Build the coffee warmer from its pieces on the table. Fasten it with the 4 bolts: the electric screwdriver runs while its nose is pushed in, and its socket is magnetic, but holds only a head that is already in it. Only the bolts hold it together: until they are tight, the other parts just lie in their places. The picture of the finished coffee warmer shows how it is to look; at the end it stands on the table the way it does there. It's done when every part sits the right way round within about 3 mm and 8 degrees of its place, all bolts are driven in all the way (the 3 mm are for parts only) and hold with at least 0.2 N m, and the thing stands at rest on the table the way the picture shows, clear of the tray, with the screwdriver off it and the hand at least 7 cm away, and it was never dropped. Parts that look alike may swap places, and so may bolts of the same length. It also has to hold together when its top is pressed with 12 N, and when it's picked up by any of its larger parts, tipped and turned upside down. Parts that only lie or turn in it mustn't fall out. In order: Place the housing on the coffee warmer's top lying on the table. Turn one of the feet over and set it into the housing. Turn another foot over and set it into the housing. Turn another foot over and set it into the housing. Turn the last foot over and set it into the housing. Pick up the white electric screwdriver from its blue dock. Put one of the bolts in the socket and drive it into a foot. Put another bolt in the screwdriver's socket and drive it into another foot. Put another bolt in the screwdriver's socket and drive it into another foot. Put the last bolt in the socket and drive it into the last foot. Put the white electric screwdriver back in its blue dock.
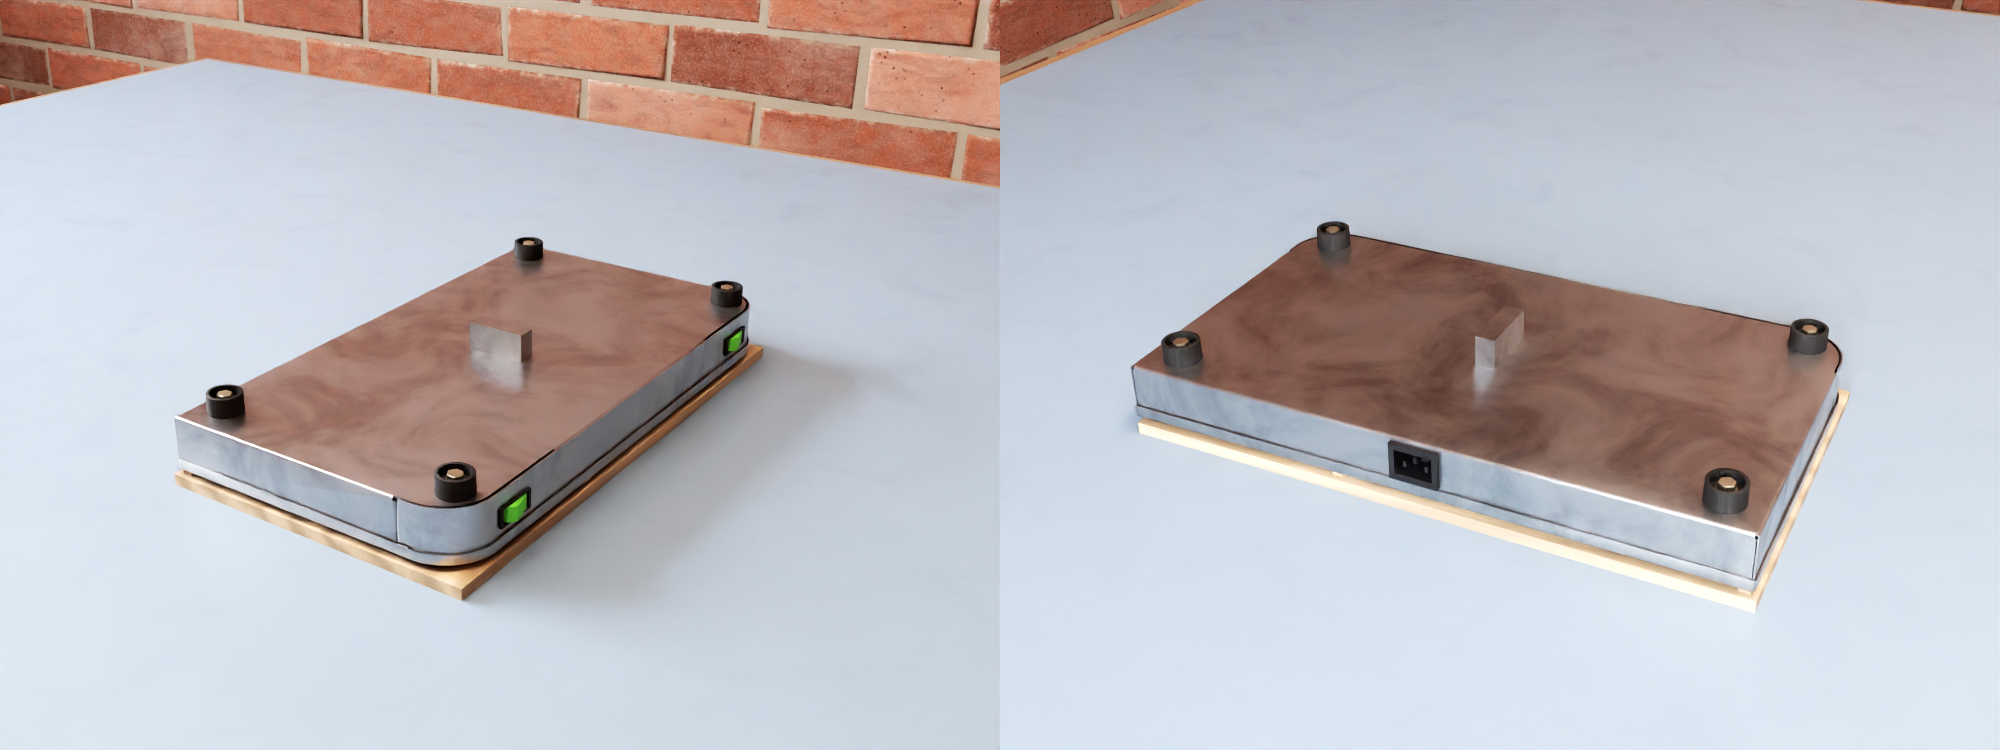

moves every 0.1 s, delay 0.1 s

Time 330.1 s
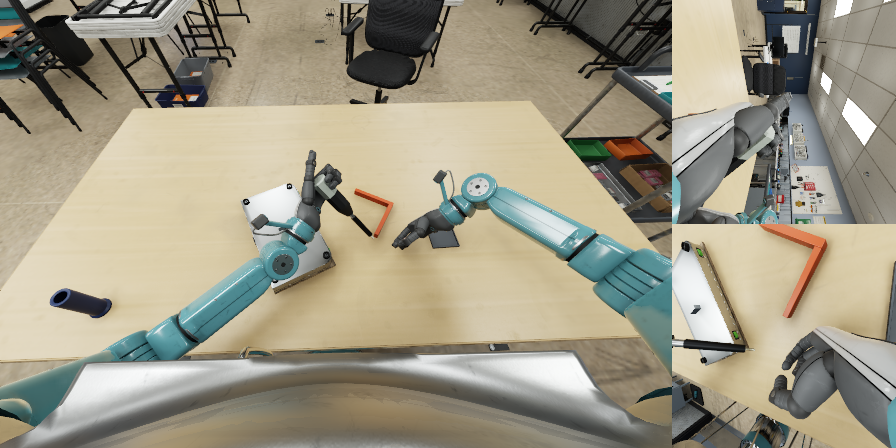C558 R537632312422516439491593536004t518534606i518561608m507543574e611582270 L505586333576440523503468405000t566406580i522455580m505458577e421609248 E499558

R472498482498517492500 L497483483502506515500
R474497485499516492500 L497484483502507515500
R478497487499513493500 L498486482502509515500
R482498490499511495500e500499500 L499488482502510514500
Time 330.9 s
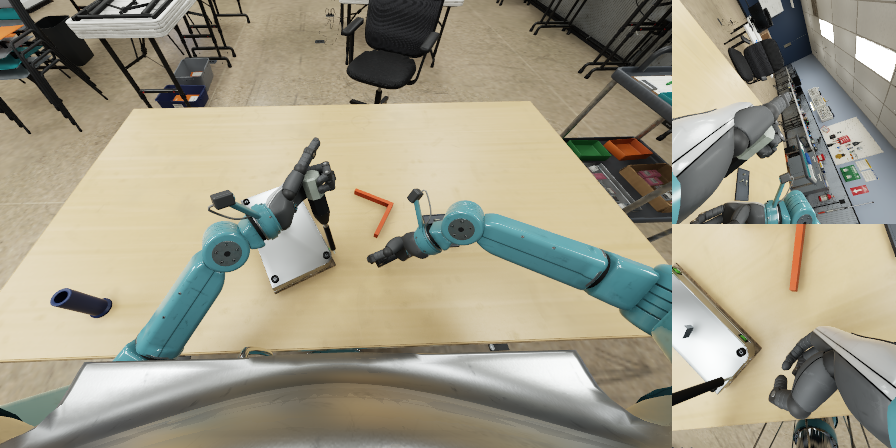C557 R518628305410530468519593532004t518534606i518561608m507543574e615578269 L504574319597476500494476403000t566405580i522455580m505458577e418607240 E499558

L505509487511513507500
L505512489511511505500
L504515491510509504500
L503516493509507503500m500500494
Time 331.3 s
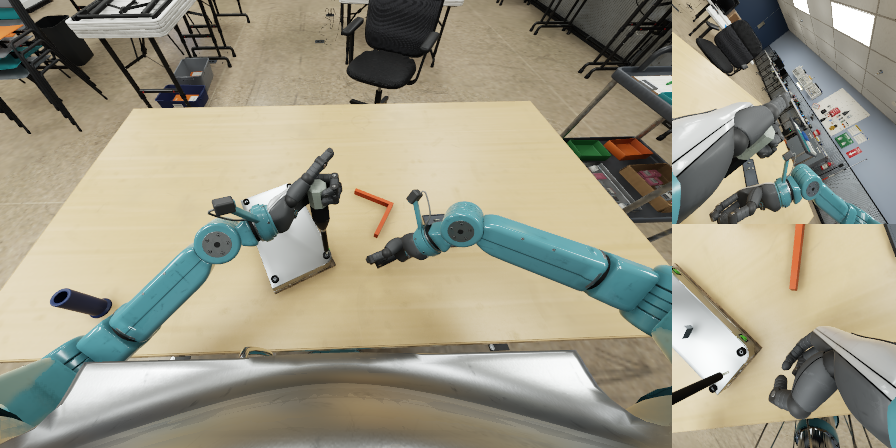C558 R519631302410530470520593531004t518534606i518561608m507543574e615581264 L507581310597487478476489404000t566405580i522455580m505458577e406603247 E499558

L502515495507505502500
L502514497504504502500
L501511499
L501507500
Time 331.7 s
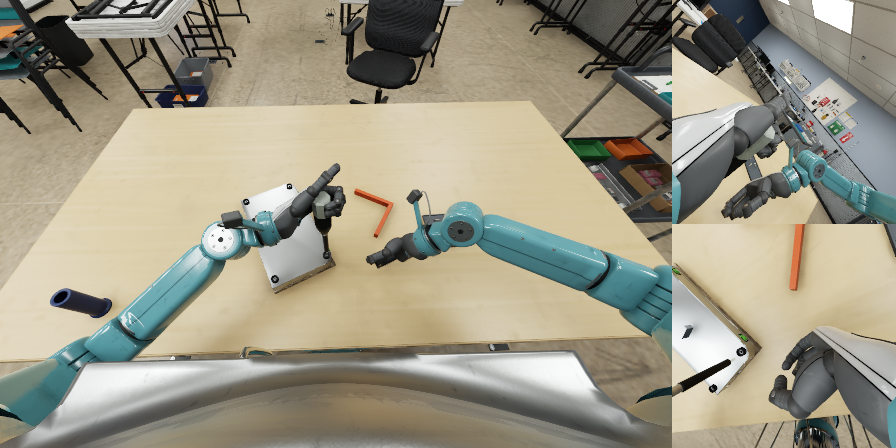C558 R519631302410530470520593531004t518534606i518561608m507543574e614581265 L508587308595492469469498405000t566405580i522455580m505458577e408605246 E499558

L500503500501500501500
hold
hold
L500500500
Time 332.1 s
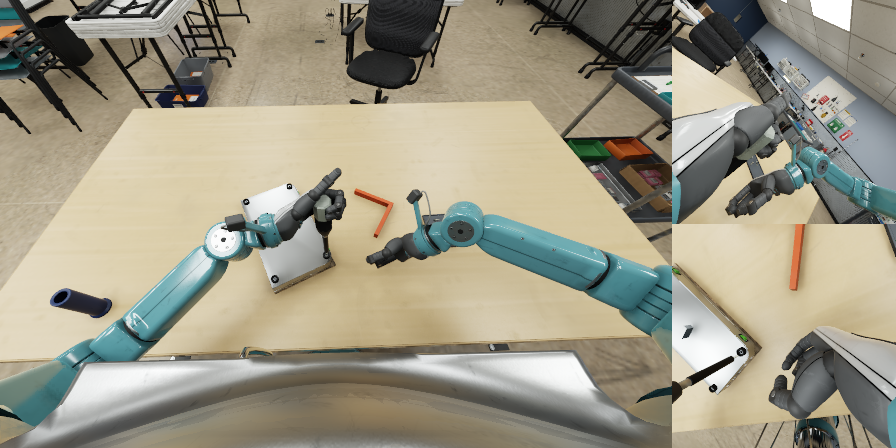C558 R519631302410530470520593531004t518534606i518561608m507543574e614581265 L508589308594493468468498405000t566405580i522455579m505458577e409605246 E499558

hold
hold
hold
hold
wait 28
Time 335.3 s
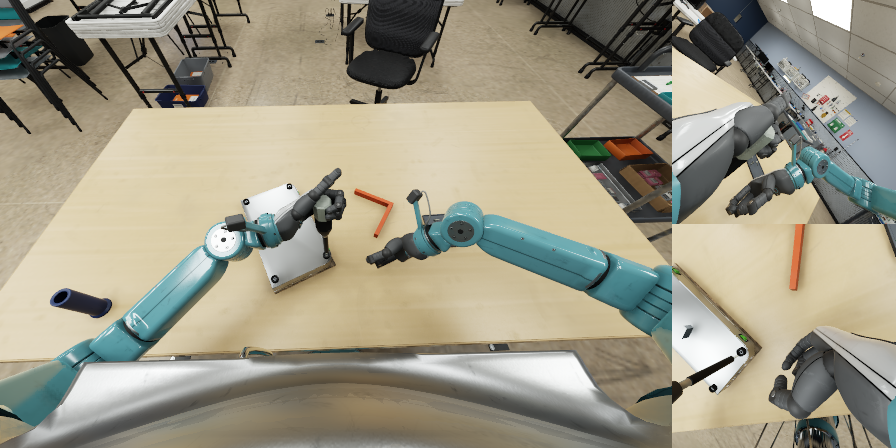C558 R519631302410530470520593531004t518534606i518561608m507543574e615581265 L508589308594493468468498405000t566405580i522455579m505458577e409605246 E499558

hold
hold
hold
hold
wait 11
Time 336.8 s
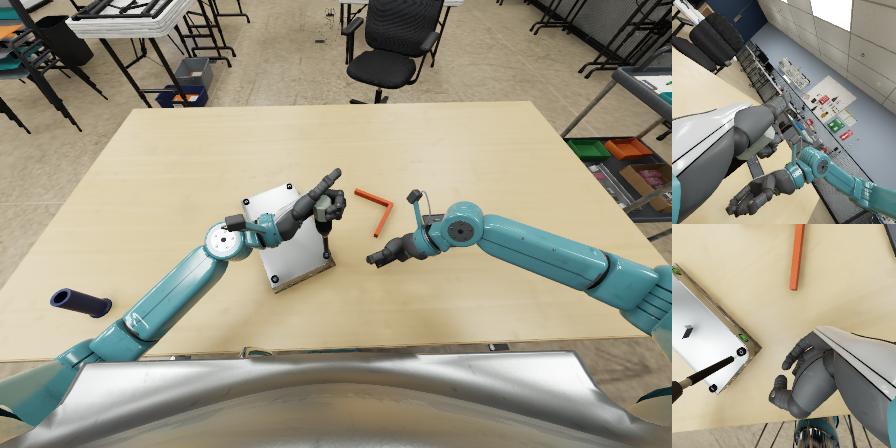C558 R519631302410530470520593531004t518534606i518561608m507543574e615581265 L508589308594493468468498405000t566405580i522455579m505458577e409605246 E499558

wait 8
L500501500
L499502500
L499503501
L498504501
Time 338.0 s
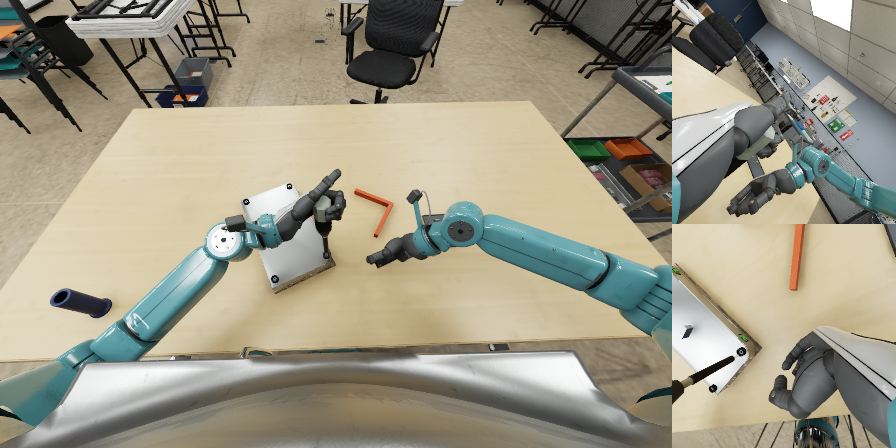C558 R519631302410530470520593531004t518534606i518561608m507543574e615581265 L508590308595493468468498405000t566405580i522455579m505458577e409605245 E499558

L498505501
L499505501
L500504500
L500503500
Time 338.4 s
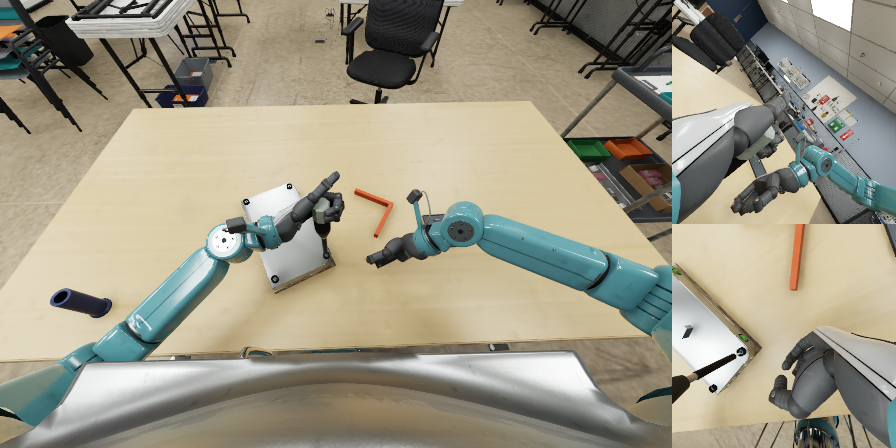C558 R519631302410530470520593531004t518534606i518561608m507543574e615581265 L507592308595493468468498405000t566405580i522455579m505458577e410606245 E499558

hold
hold
hold
hold
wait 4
